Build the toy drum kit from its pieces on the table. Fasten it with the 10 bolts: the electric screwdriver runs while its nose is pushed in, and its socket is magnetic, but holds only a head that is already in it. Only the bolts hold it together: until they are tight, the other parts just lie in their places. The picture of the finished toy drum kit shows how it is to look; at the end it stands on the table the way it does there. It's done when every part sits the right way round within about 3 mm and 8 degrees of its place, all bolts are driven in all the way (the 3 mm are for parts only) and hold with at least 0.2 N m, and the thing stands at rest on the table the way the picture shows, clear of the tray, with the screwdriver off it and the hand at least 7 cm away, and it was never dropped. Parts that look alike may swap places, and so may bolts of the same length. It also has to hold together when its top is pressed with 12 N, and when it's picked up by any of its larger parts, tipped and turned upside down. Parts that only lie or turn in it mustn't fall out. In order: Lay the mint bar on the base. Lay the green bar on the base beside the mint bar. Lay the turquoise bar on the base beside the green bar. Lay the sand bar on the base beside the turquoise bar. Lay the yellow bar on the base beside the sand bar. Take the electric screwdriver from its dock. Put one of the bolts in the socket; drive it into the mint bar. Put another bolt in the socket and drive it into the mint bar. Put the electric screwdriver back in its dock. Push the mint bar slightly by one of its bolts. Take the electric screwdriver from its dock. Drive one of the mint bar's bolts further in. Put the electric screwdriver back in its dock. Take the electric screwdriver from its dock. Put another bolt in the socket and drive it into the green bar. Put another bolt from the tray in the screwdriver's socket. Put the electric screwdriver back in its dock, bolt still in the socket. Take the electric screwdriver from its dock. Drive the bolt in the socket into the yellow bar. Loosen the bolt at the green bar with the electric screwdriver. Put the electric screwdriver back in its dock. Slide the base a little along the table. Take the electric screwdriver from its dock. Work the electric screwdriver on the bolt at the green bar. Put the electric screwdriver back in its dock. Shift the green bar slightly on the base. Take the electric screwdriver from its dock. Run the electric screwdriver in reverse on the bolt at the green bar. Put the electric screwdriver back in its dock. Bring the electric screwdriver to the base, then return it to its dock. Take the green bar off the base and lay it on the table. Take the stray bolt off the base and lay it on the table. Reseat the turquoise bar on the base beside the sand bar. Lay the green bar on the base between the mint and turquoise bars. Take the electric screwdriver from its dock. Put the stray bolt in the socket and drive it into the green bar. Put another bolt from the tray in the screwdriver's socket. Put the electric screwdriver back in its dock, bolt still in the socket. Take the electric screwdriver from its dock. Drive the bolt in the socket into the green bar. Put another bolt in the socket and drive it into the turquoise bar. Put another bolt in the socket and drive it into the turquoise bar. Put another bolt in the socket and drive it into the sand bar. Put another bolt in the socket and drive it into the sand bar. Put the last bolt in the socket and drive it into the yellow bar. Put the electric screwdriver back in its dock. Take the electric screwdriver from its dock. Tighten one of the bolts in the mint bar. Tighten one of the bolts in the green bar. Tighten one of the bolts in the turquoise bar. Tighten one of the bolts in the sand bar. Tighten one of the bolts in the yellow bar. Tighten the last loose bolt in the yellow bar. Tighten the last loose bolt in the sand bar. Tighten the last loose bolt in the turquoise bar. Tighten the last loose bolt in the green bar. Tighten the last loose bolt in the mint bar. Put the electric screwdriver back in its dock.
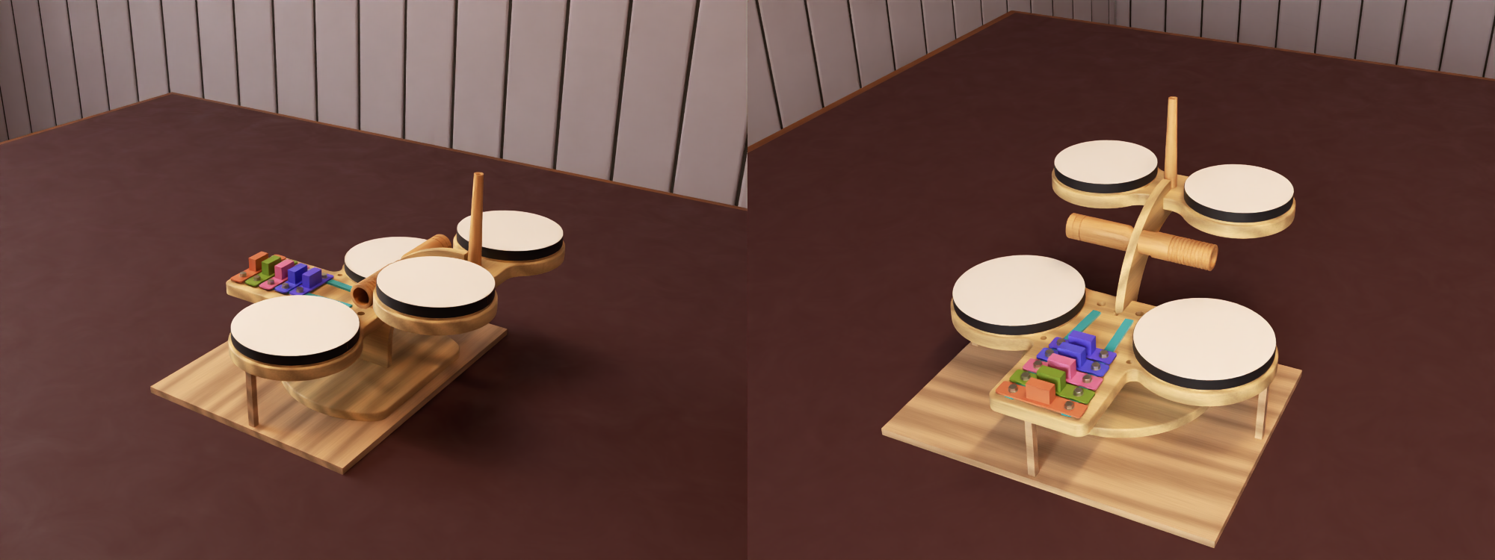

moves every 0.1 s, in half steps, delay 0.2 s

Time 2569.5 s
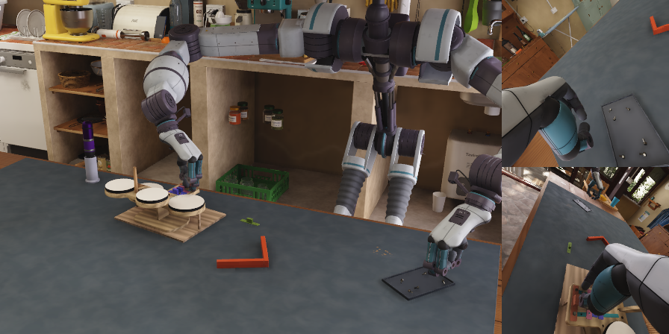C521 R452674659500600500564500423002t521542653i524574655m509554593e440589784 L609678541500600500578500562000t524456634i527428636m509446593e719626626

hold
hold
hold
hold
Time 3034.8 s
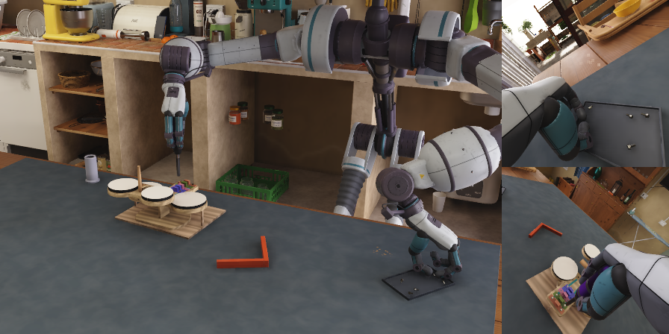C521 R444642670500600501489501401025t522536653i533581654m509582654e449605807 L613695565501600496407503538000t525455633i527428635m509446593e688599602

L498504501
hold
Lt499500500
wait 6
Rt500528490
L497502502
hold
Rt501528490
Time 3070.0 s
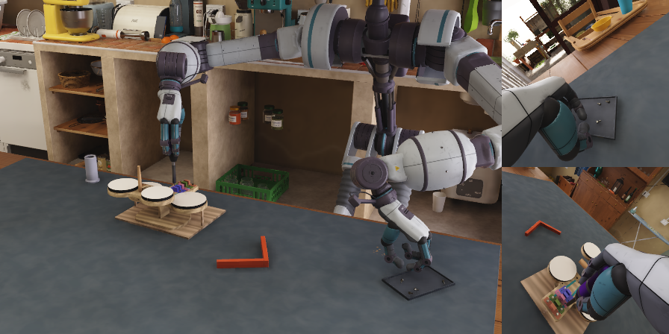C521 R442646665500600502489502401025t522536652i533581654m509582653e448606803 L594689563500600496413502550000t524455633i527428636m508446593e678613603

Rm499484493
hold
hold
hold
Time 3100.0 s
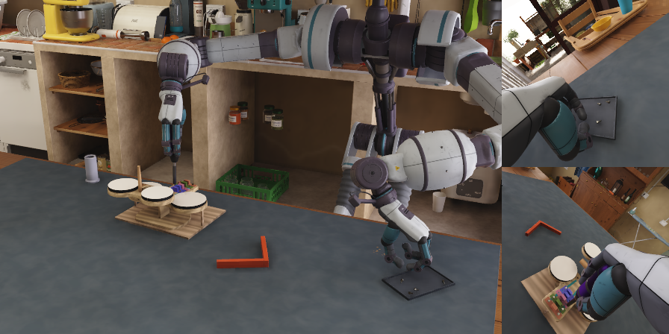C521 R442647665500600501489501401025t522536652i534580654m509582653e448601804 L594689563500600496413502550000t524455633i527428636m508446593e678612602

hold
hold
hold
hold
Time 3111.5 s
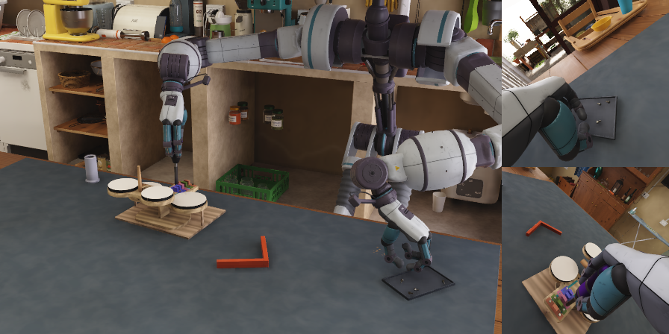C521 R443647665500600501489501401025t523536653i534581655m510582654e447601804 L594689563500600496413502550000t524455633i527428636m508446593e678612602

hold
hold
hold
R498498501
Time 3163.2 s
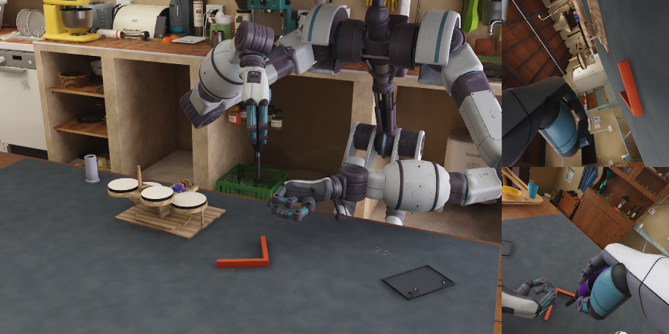C521 R498618610501600500489500401025t522536653i534581654m509582654e457628717 L520664586457516411589520460000t524454633i527429635m508445589e681653623

R426530579 L569498478527494486500t500503500m500500503
R425530577 L582496473532494483500
R428532573 L584496469534494483500m500500502
R429534572 L587496462536494482500e564390470
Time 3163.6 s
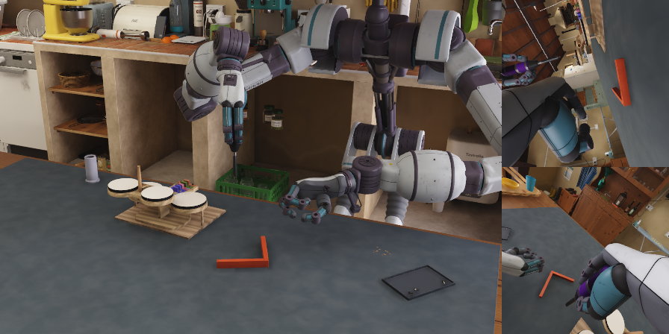C521 R483624626502600500489500401025t522536653i534581654m509582654e450629741 L535664581463536414593517467003t524458633i527425636m508445592e691639618

R429536572 L593498461538494481500
R429536575 L597496459538494481500
R429534575 L596500457541494482500
R429534575 L592504455540492485500
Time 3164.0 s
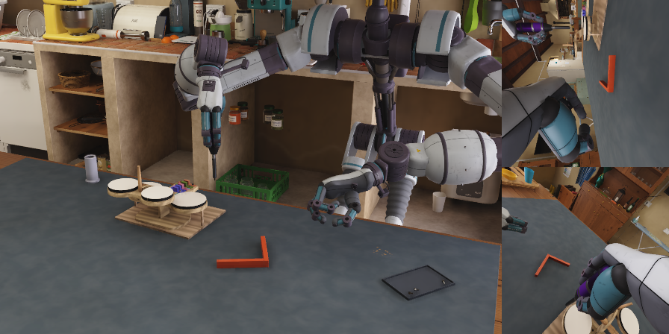C521 R470631639502600500489500401025t522536653i534581654m509582654e447626766 L552665575471558424596514474003t524459633i527425636m509446593e705617613

R429536572 L586512456538492486500e536402497
R439532564e498438600 L581520459538494486500
R451524549 L580520458536494487500
R464516537 L581524459536494487500
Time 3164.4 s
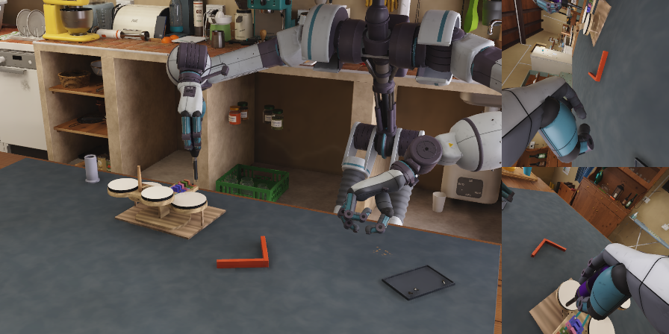C521 R455639654502600500489500401025t522536653i534581654m509582654e446616789 L571668567481578441598510482003t524459633i527425636m509446593e714598613

R479508523 L581526459535494488500
R490502514 L580530462536494490500e518490510
L579534465536494489500
L579540465536494490500
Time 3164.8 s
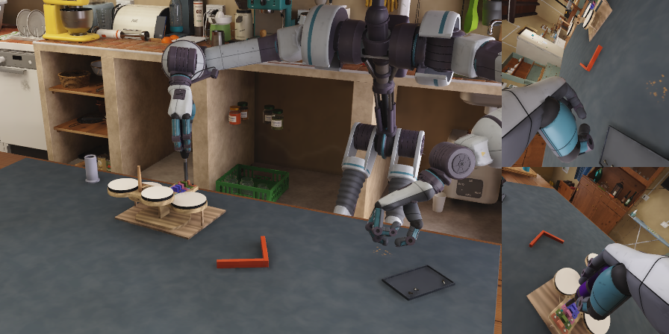C521 R450641660502600500489500401025t522536653i534581654m509582654e447608798 L588674560490591461599506488003t524459633i527425636m509446593e718589615

R500498500501500502500 L581538459535494492500
L584544457535494492500
L576540462531494493500
L560532472526496493500e488512496
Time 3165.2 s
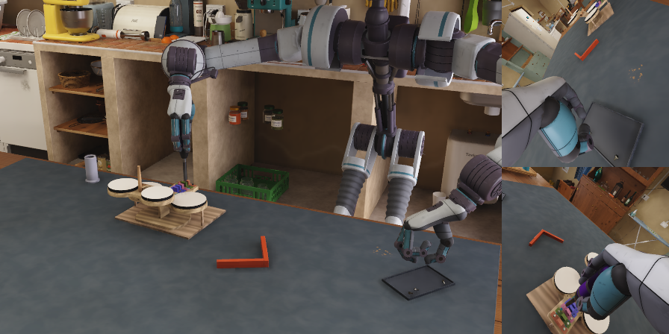C521 R450642660501600501489501401025t522536653i534581654m509582654e447608798 L607684552497599488600502493003t524459633i527425636m509446593e720594616

L543524483518496496500
L528516488512498497500
R501500502 L514512496
hold
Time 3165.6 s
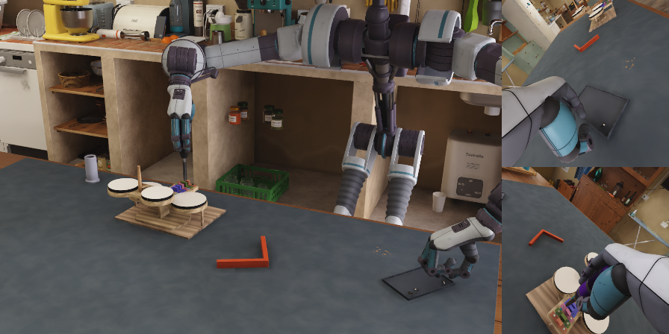C521 R450642660501600501489501401025t522536653i534581654m509582654e447608798 L615689549499600500600501495003t524459633i527425636m509446593e718597616

hold
hold
hold
hold
L502500499
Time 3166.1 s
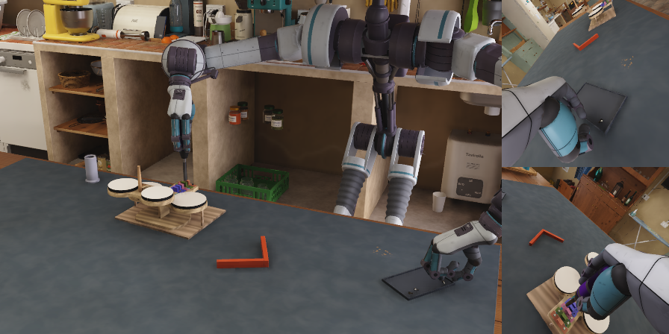C521 R450642660501600501489501401025t522536653i534581654m509582654e447608798 L616689549500600500600500495003t524459633i527425636m509446593e718597616

hold
hold
hold
hold
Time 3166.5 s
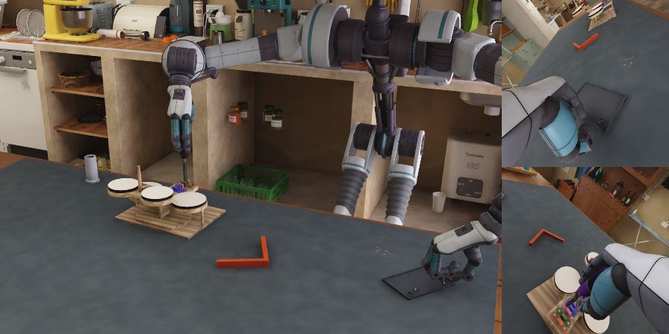C521 R450642660501600501489501401025t522536653i534581654m509582654e447608798 L616689549500600500600500495003t524459633i527425636m509446593e718597616

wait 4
Rm499484493
hold
hold
R502500499i498490497
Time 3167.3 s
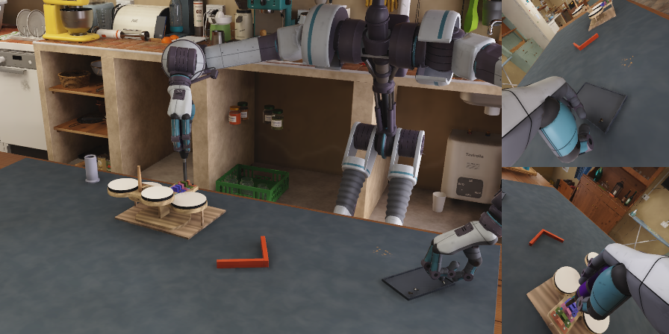C521 R450642660501600501489501401025t522536653i534581654m509582654e447608798 L616689549500600500600500495003t524459633i527425636m509446593e718597616

R502502499
R503508498
R506512494
R506514494
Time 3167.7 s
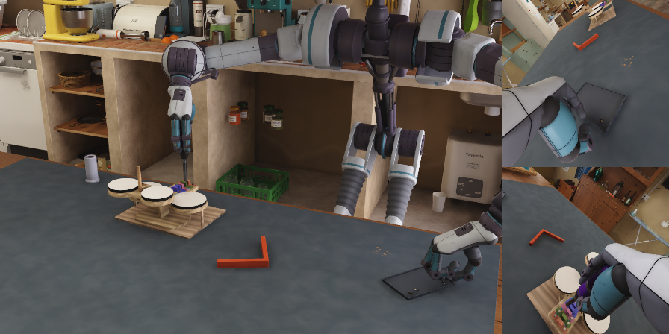C521 R450642660501600501489501401025t522536653i534581654m509582654e447608798 L616689549500600500600500495003t524459633i527425636m509446593e718597616

R503510498t501526491
hold
R501500502
hold
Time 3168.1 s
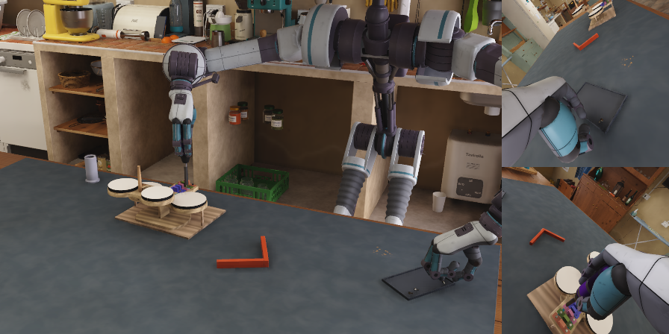C521 R451645659501600501489501401025t522536653i534581654m509582654e447610797 L616689549500600500600500495003t524459633i527425636m509446593e718597616

hold
hold
hold
hold
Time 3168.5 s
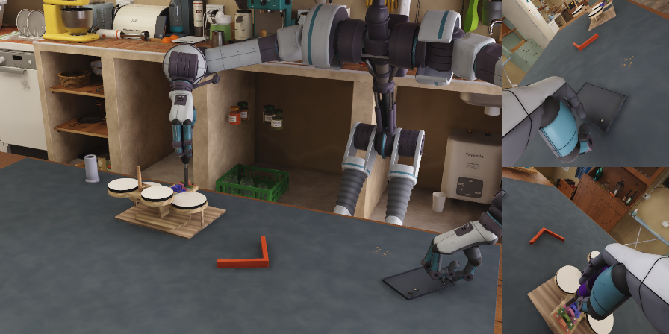C521 R451645659501600501489501401025t522536653i534581654m509582654e447610797 L616689549500600500600500495003t524459633i527425636m509446593e718597616

R500498500
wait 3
R502498499
hold
R500500500
hold
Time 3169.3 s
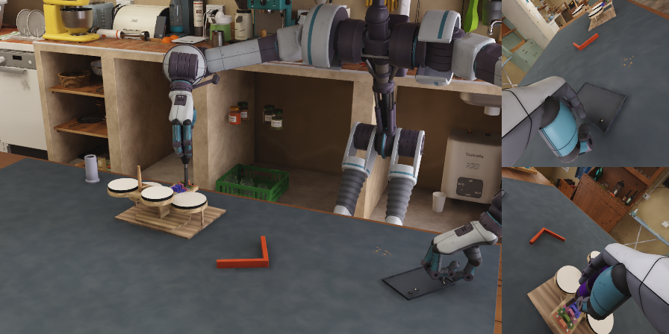C521 R451646659501600501489501401025t522536653i534581654m509582654e447610797 L616689549500600500600500495003t524459633i527425636m509446593e718597616

hold
hold
hold
hold
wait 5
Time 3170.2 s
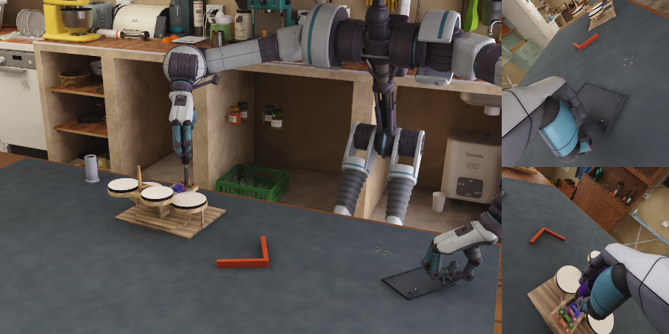C521 R451646659501600501489501401025t522536653i534581654m509582654e447610797 L616689549500600500600500495003t524459633i527425636m509446593e718597616

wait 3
R501500502
hold
R500498500
hold
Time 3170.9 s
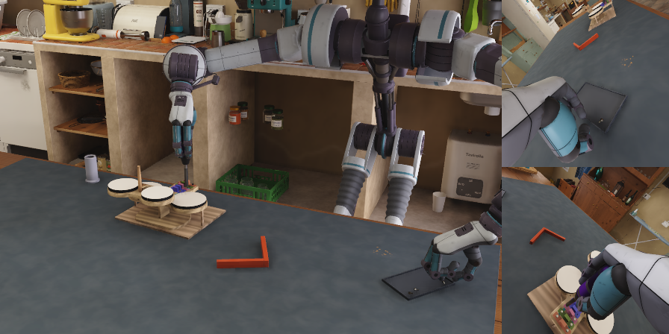C521 R451646659501600501489501401025t522536653i534581654m509582654e447610797 L616689549500600500600500495003t524459633i527425636m509446593e718597616

hold
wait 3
Rt500526491
hold
R500498500499500498500
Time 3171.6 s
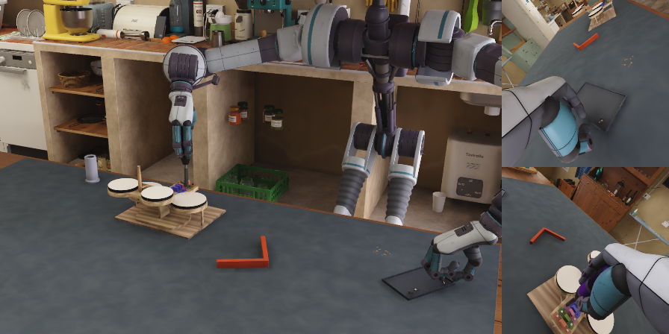C521 R451646659501600501489501401025t522536653i534581654m509582654e447610797 L616689549500600500600500495003t524459633i527425636m509446593e718597616

Rt501526491
R501500502
hold
hold
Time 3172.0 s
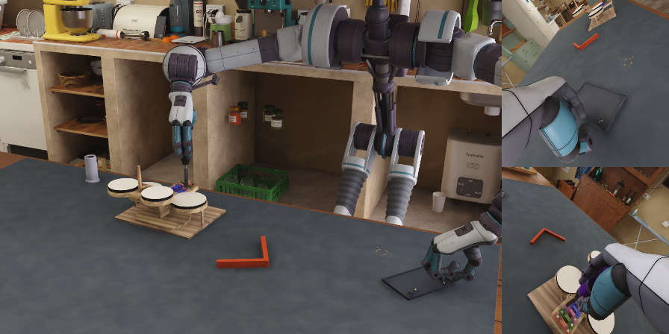C521 R451646659502600500489500401025t521536653i534580654m509582654e447610797 L616689549500600500600500495003t524459633i527425636m509446593e718597616

hold
hold
hold
hold
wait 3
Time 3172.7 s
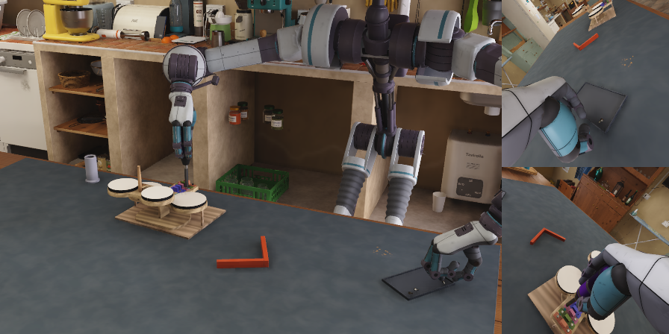C521 R451646659502600500489500401025t521536653i534580654m509582654e447610798 L616689549500600500600500495003t524459633i527425636m509446593e718597616

R500498500499500503500
hold
hold
R502498499
R502500499
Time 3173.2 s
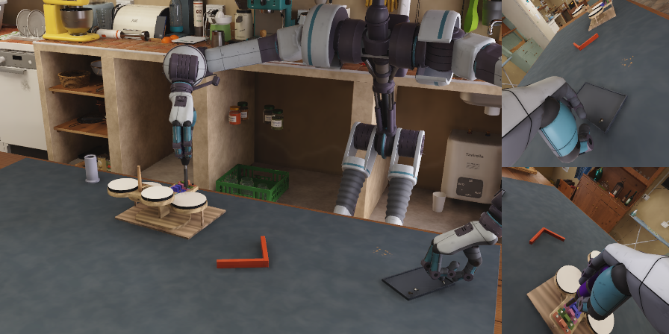C521 R451647659501600500489500401025t521536653i534580654m509582654e447610798 L616689549500600500600500495003t524459633i527425636m509446593e718597616

hold
Rt502526491
hold
hold
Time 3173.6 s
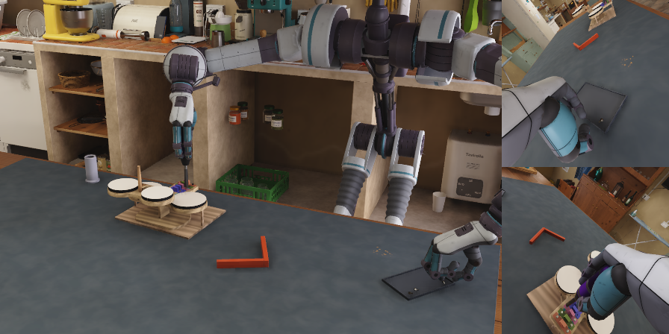C521 R451647659501600500489500401025t521536653i534580654m509582654e447610798 L616689549500600500600500495003t524459633i527425636m509446593e718597616

hold
hold
hold
hold
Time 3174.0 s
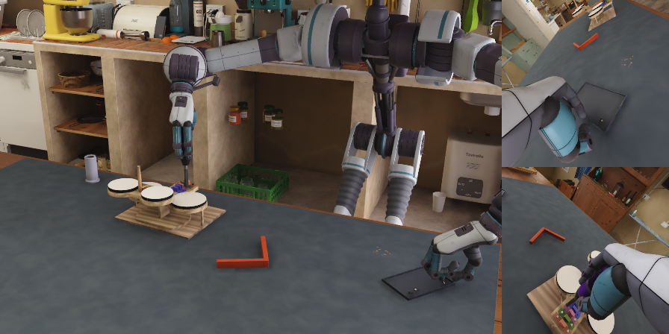C521 R451647659501600500489500401025t521536653i534580654m509582654e447610798 L616689549500600500600500495003t524459633i527425636m509446593e718597616

hold
hold
hold
hold
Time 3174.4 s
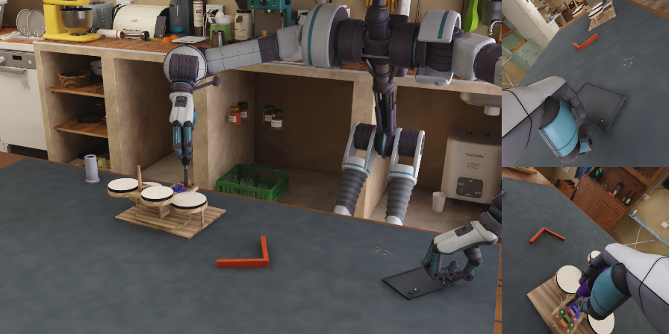C521 R451647659501600500489500401025t522536653i534580654m509582654e447610798 L616689549500600500600500495003t524459633i527425636m509446593e718597616

hold
hold
hold
hold
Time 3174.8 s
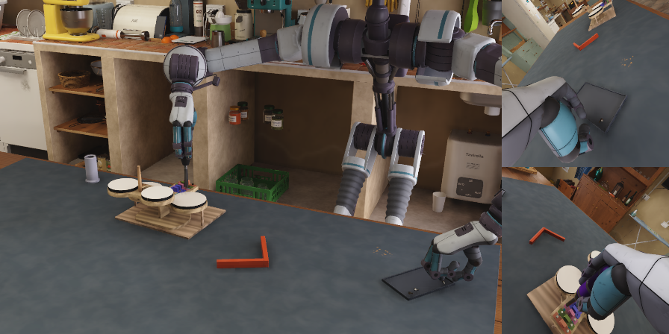C521 R451647659501600500489500401025t522536653i534580654m509582654e447610798 L616689549500600500600500495003t524459633i527425636m509446593e718597616

hold
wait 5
R501498502502500499500
R501496502
R501494502
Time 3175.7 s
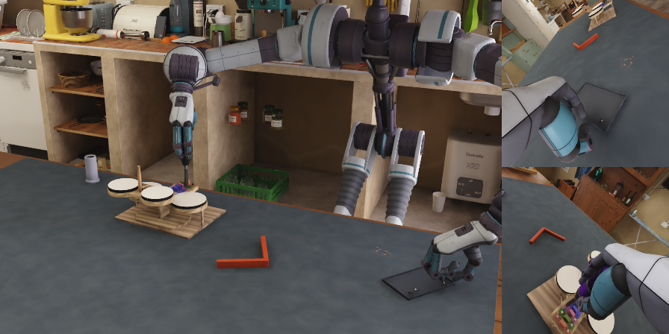C521 R451647659501600500489500401025t522536653i534580654m509582654e447610797 L616689549500600500600500495003t524459633i527425636m509446593e718597616

R496494505
R494496506
R495498503
hold
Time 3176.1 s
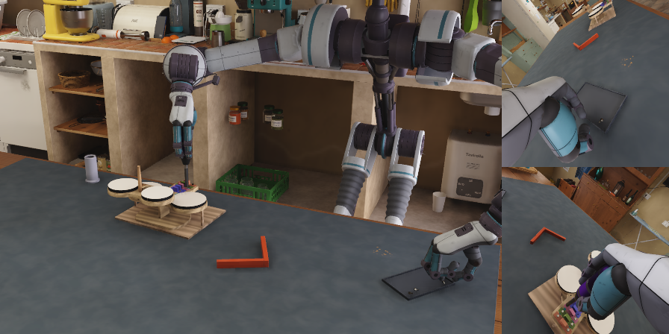C521 R450646660501600501489501401025t522536653i534580654m509582654e447609798 L616689549500600500600500495003t524459633i527425636m509446593e718597616

hold
hold
hold
hold
hold
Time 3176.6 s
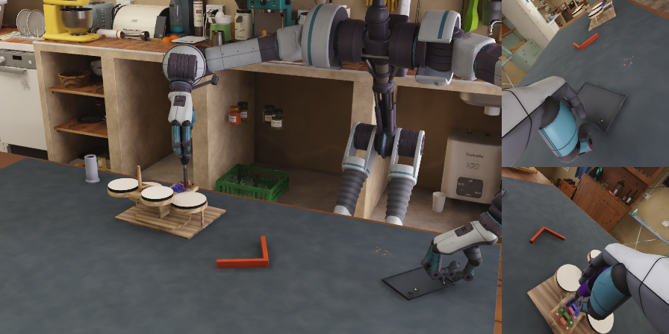C521 R450646660501600501489501401025t522536653i534580654m509582654e447609798 L616689549500600500600500495003t524459633i527425636m509446593e718597616

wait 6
R502498499i498489497
hold
hold
R500500500
hold
hold
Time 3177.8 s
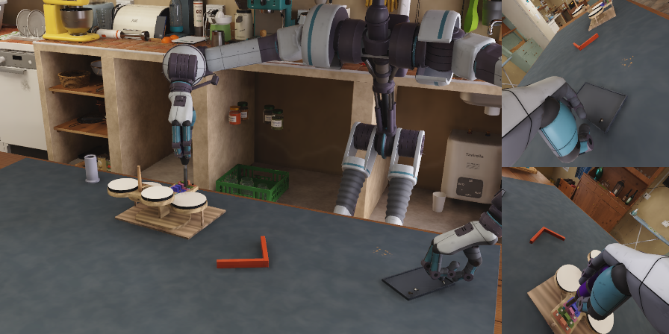C521 R450646660501600501489501401025t522536653i533580654m509582654e447610798 L616689549500600500600500495003t524459633i527425636m509446593e718597616

R501496502
R499498503
hold
R498500501
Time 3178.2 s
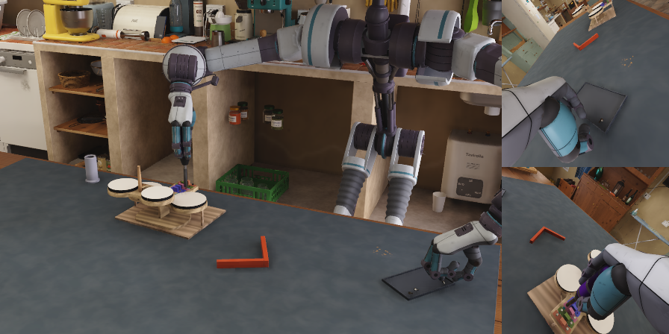C521 R450647660501600501489501401025t522536653i533580654m509582654e447609798 L616689549500600500600500495003t524459633i527425636m509446593e718597616

R497498499
R498498497
R500500496
R502498496
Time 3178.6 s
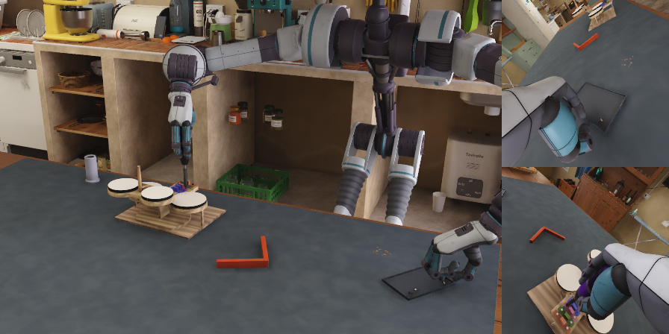C521 R450647660501600501489501401025t522536653i533580654m509582654e447609798 L616689549500600500600500495003t524459633i527425636m509446593e718597616

R503498498
R504500500
R504498502
R502498503
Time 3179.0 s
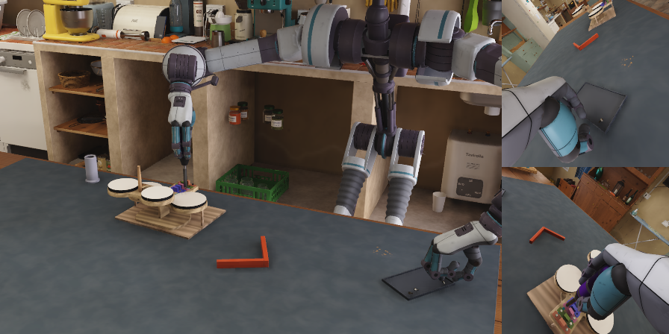C521 R450647659501600501489501401025t522536653i533580654m509582654e447610797 L616689549500600500600500495003t524459633i527425636m509446593e718597616

R500498504
R500498504
R500498504
R499496503
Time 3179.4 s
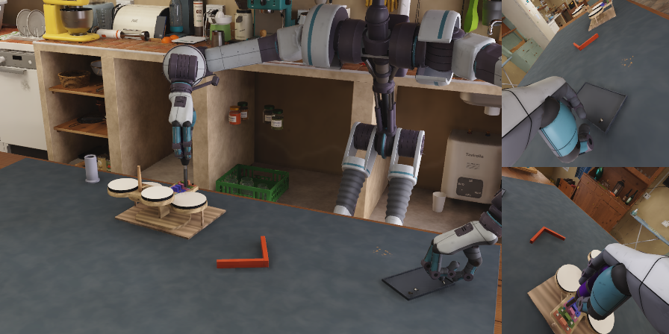C521 R450647660501600501489501401025t522536653i533580654m509582654e447609798 L616689549500600500600500495003t524459633i527425636m509446593e718597616

R498498501
hold
hold
hold
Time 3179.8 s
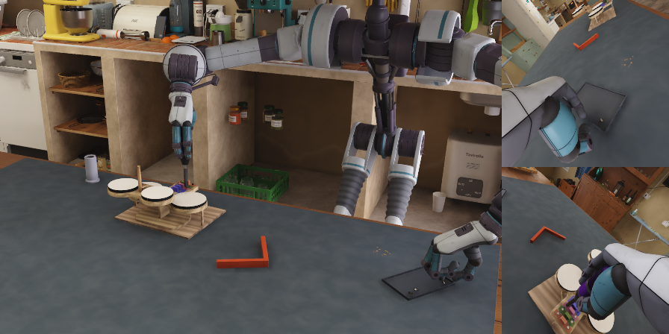C521 R450647660501600501489501401025t522536653i533580654m509582654e447609799 L616689549500600500600500495003t524459633i527425636m509446593e718597616

R503498501
R504498500
R504498500
R503498501
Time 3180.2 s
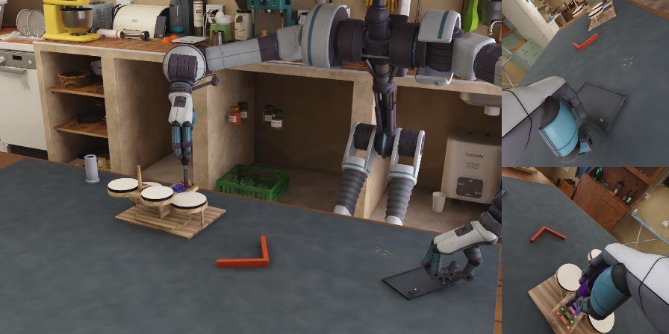C521 R451647660501600501489501401025t522536653i533580654m509582654e447609799 L616689549500600500600500495003t524459633i527425636m509446593e718597616

R502498503
hold
R499498503
hold
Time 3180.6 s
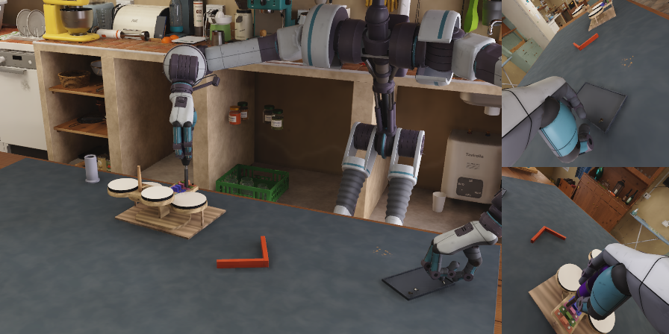C521 R451647661501600501489501401025t522536653i533580654m509582654e447608799 L616689549500600500600500495003t524459633i527425636m509446593e718597616

R498500501
hold
R499498498
hold
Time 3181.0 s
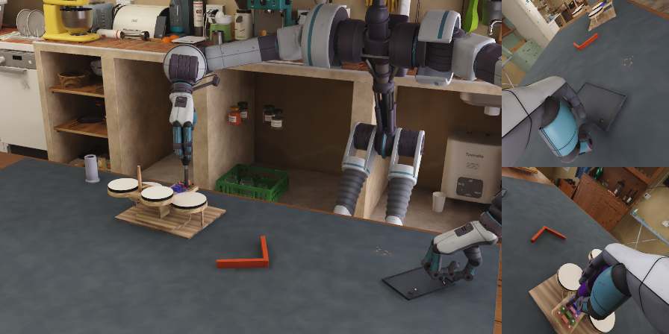C521 R451648661501600501489501401025t522536653i533580654m509582654e447608800 L616689549500600500600500495003t524459633i527425636m509446593e718597616

hold
hold
hold
hold
